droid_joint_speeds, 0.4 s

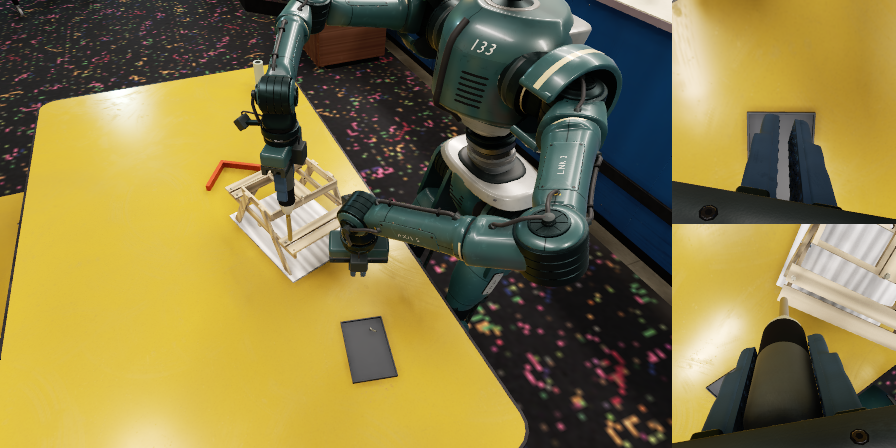R joints 100 5 -104 72 103 -81 99, 505 21 293, 1 0 -100, -57 -82 0, 36. L joints 82 49 -104 106 91 -67 -58, 405 174 161, -11 -19 -98, -92 40 2, 9. Torso joints 477. Base. Camera 667 712 885, -26 -66 -70, -93 37 0

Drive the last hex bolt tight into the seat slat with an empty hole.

[-0.01, 0.00, -0.01, 0.00, -0.01, 0.01, 0.02, 1.00, -0.12, 0.03, -0.15, 0.01, -0.32, 0.12, -1.20, 0.91, 0.007, 0.000, 0.000, 0.000]
